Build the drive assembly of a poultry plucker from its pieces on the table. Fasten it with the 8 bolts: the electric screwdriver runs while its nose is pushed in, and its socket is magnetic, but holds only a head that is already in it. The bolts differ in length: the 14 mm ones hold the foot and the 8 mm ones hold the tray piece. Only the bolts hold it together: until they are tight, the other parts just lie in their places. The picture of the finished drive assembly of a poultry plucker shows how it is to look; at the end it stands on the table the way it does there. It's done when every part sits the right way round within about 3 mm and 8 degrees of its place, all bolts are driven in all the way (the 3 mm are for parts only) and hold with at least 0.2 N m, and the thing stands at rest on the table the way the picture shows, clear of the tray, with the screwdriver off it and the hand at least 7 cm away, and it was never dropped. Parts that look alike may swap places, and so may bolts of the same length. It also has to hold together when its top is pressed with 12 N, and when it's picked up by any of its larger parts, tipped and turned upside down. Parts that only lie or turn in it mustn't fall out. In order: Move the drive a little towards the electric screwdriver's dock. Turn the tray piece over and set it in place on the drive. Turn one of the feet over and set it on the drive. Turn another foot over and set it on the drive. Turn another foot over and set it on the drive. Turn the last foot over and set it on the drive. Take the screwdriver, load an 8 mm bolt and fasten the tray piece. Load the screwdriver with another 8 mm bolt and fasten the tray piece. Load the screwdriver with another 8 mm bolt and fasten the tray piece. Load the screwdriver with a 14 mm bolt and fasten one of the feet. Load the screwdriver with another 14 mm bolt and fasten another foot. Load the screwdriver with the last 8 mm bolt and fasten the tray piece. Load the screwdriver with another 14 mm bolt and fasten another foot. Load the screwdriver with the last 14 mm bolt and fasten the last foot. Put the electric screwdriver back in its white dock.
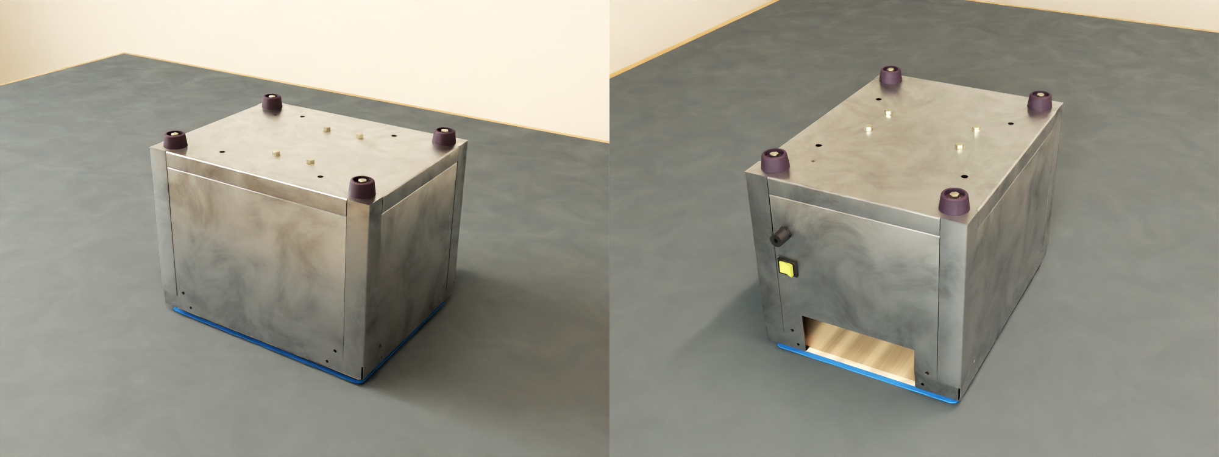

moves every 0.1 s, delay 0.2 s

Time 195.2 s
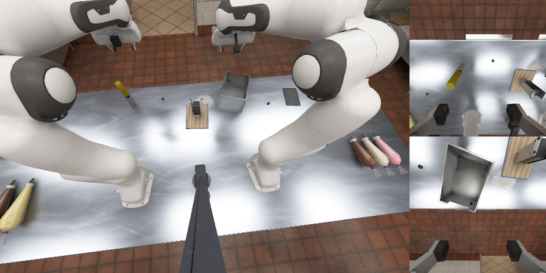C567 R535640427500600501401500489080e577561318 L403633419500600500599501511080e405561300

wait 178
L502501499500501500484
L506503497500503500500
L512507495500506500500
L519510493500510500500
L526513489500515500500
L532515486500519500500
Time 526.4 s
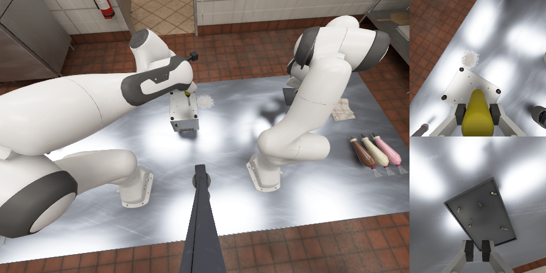C567 R657710414500600501414500551011e599580352 L481639376536589528560501420032e420562257

R505497486499530500500
R505501488499527500500
R505504490500522500500
R503508492500516500500
R502508494500511500500
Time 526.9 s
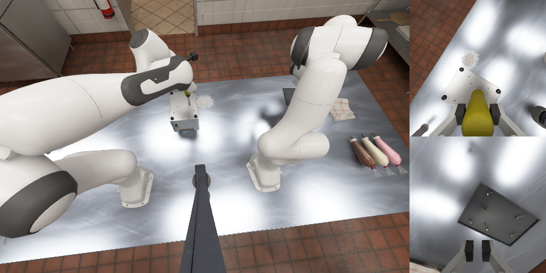C567 R660709407500600501458500591011e595579352 L481639376536589528560501420032e420562257

R501508496499506500500
R501506498
R500505500500501500500
hold
hold
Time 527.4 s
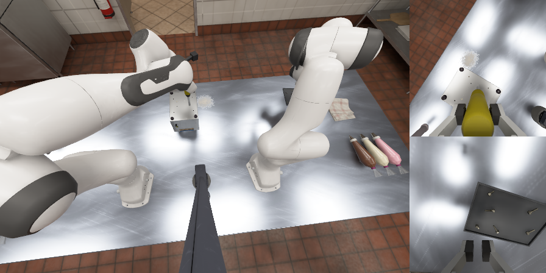C567 R661712405500600500472500596011e595581354 L481639376536589528560501420032e420562257

R500499500
hold
R500500500
hold
hold
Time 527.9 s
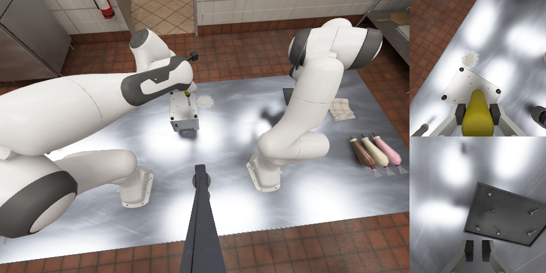C567 R661713405500600500473500596011e595581354 L481639376536589528560501420032e420562257

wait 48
R500501500
R500503500
R500506499
R501510499
R501513499
R501513499
R499512500
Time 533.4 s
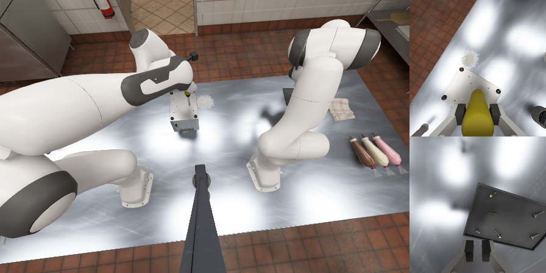C567 R661715405500600500472500596011e596583355 L481639376536589528560501420032e420562257

R499508501
R500506501
R501504501
hold
hold
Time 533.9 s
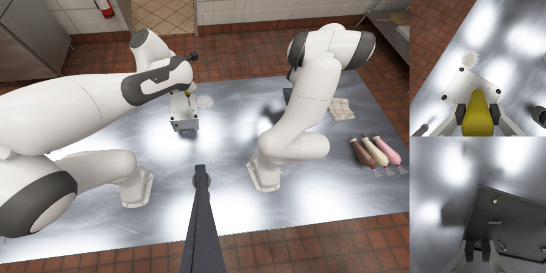C567 R661721405500600500473500596011e598587358 L481639376536589528560501420032e420562257

R500500500500500500489
hold
R500501500
hold
hold
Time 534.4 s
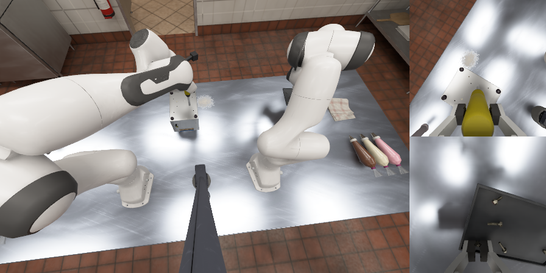C567 R661721405500600500473500596006e598587358 L481639376536589528560501420032e420562257

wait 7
R499501500
R499500500500501500500
R499500501500502500500
R499499501500505500500
R498499502500509500500
R497499502500513500500
R497500502500516500500
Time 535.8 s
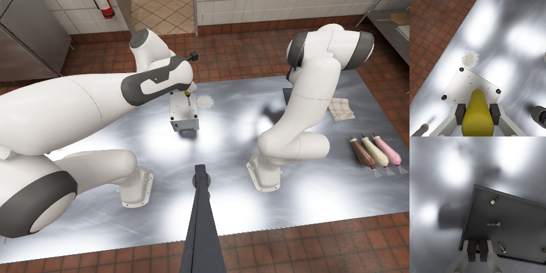C567 R660721405500600500478500598006e597587359 L481639376536589528560501420032e420562257

R497500502500517500500
R496500502500517500500
R495500502500517500500
R496501501499515500500
R498501500499512500500
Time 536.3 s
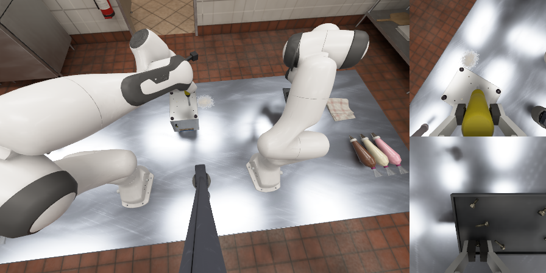C567 R659721407500600501508499600006e593587360 L481639376536589528560501420032e420562257

R498501501500508500500
hold
R500501500500501500515
R500500500500500500505
hold
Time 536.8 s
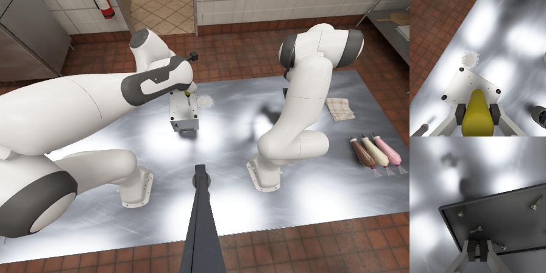C567 R658721407500600500524500597006e592588360 L481639376536589528560501420032e420562257

hold
hold
hold
hold
hold
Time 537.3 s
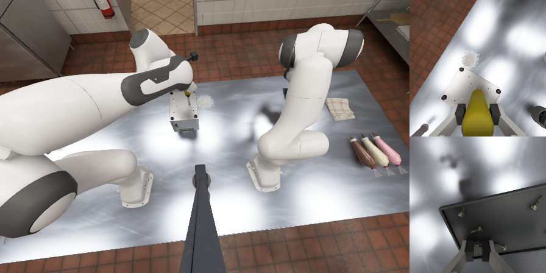C567 R658721407500600500524500597011e592588360 L481639376536589528560501420032e420562257

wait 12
R501498500
R501495500
R501491500500499500500
R501489500500497500500
R502489500500494500500
R503490500500490500500
R504491500500486500500
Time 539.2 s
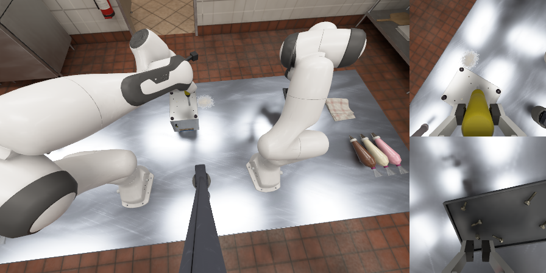C567 R658718407500600500521500598011e592585358 L481639376536589528560501420032e420562257

R505493499500486500500
R504495500500487500500
R503496500500490500500
R502497501500494500500
R502498500500497500500
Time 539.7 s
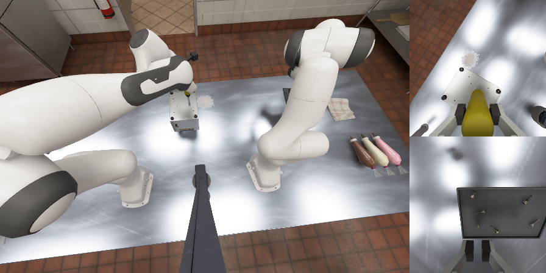C567 R660714407500600500500500600011e593583356 L481639376536589528560501420032e420562257

hold
R500500500
hold
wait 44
R500502500500498500500
R500506501500496500500
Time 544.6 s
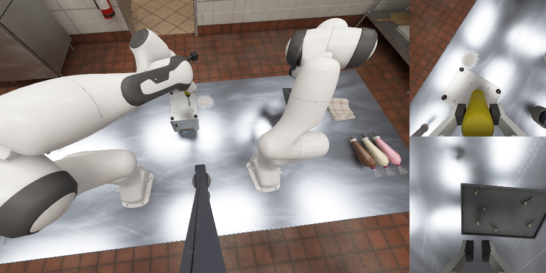C567 R661713407500600500494500600011e594583355 L481639376536589528560501420032e420562257

R500511501500495500500
R501514502500494500500e502510509
R501515501500495500500
R499514501500497500500
R500510500
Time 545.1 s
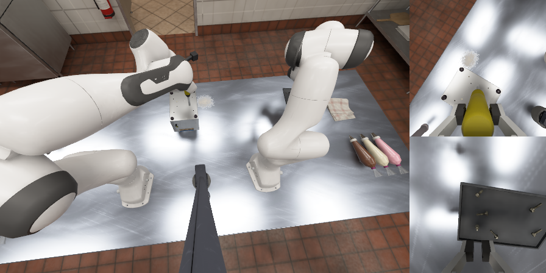C567 R661719407500600500485500599011e595586359 L481639376536589528560501420032e420562257

R500506500
R501503500
hold
R501500500
R500500500500500500496
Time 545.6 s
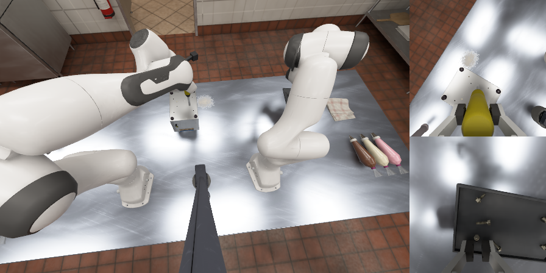C567 R661722407500600500484500599011e596588360 L481639376536589528560501420032e420562257

hold
hold
hold
hold
hold
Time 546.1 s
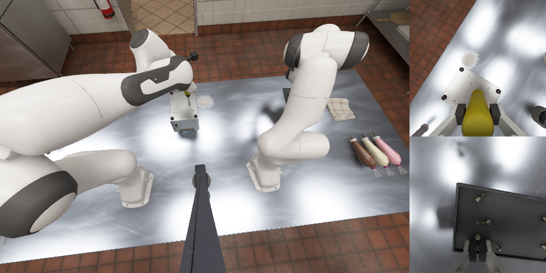C567 R661722407500600500484500599003e596588360 L481639376536589528560501420032e420562257

R500501500
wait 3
R501501499
hold
R500501500
hold
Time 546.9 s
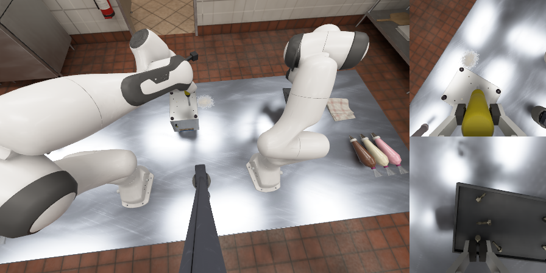C567 R661722407500600500484500599003e596589360 L481639376536589528560501420032e420562257

hold
hold
hold
hold
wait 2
R500501500500500500495
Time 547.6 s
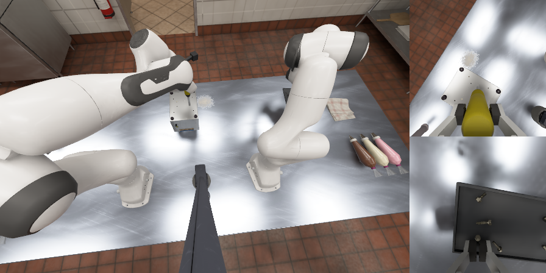C567 R661722407500600500484500599003e596589360 L481639376536589528560501420032e420562257

hold
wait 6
R500500500
R501499500
R501497499
R501492499
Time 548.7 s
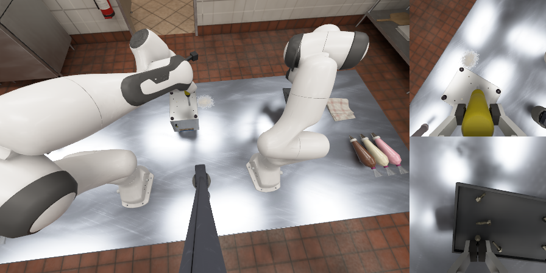C567 R661722407500600500484500599002e596589360 L481639376536589528560501420032e420562257

R500487500
R500484500
R500485500
R500488500
R499492500
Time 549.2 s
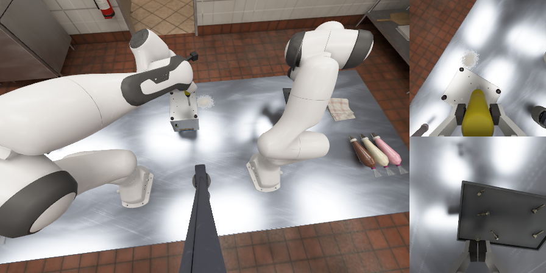C567 R661717407501600500484500599002e595586358 L481639376536589528560501420032e420562257

R500495499
hold
hold
R500501501
hold
hold
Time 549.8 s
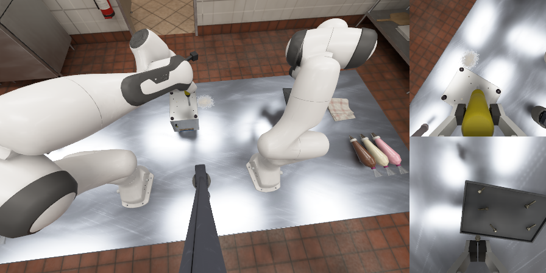C567 R661713407500600500484500599002e594583356 L481639376536589528560501420032e420562257

hold
hold
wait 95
R495499500500500501500 L500503500
R489497500500500503500 L500502500
R480494500501501505500 L500499500
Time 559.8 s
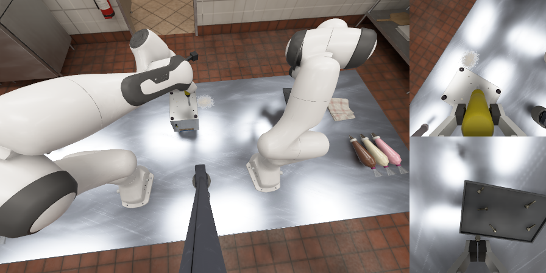C567 R661714407500600500484500599002e594583356 L481639376536589528560501420032e420562257

R473491499501502507500 L500496500
R461488499501502510500 L501493501
R452487499501503513500 L503488503
R447487499501503514500 L508481510500498500500
R447487498501503515500 L513479517500496500500
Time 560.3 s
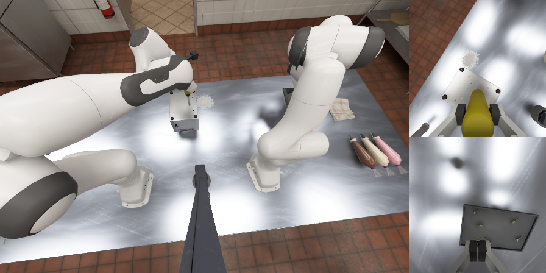C567 R649710407490599502486497599002e593578350 L481638376536589527560501420032e421562257

R447487499501503516500 L520480524500494500500
R446487500501503516500 L526481530500493500500
R445486500500503515500 L530481535501493500500
R446484501500503515500 L533481538501493499500
R447483501500502516500 L534482537501492499500
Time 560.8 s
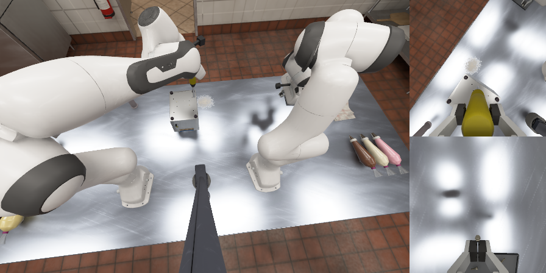C567 R621703406465593506494491599002e591570339 L490628386533590529566501425032e423561266

R448483500500502515500 L533485535501492499500
R446483498500503515500 L530487530501494498500
R445481497500503515500 L526491525501495498500
R444482498500502516500 L520496517501497498500
R444482501500502516500 L515500510
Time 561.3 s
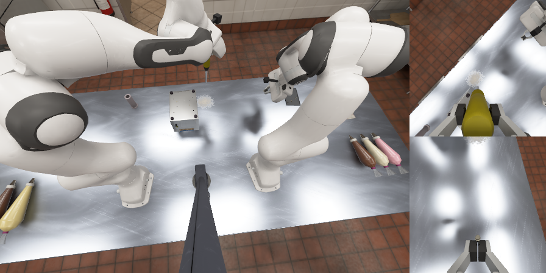C567 R590693406440580509503491600002e588564328 L508619405528590535577501436032e416562301

R443484501500502516500 L509502504500500499500
R443484499500502516500 L505503500
R443485498500502516500
R445484499500502515500 L501500499
R445484499499502515500
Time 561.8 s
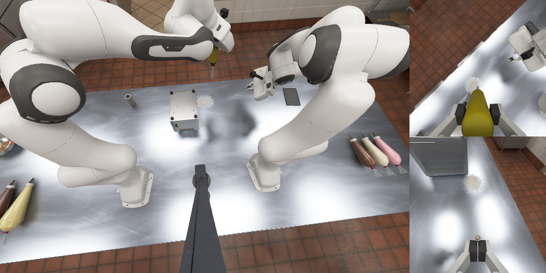C567 R563685406423563512509492599002e585563325 L514620409528589535578500437032e415564308

R444484498499502515500
R445485498499501515500
R448485499500501514500
R455487501500501512500
R462489502500501509500
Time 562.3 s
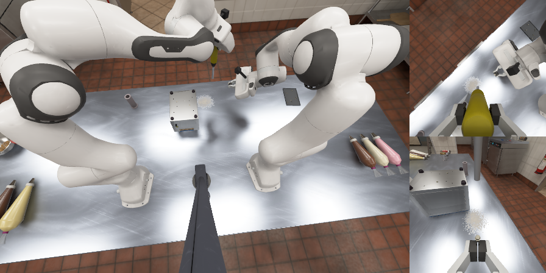C567 R531676405409538514514498599002e579563325 L514620409528589535578500437032e415564308

R470493501499500506500
R479497501500500503500
R488499502500501502500
R494500502
R497500501500500500500
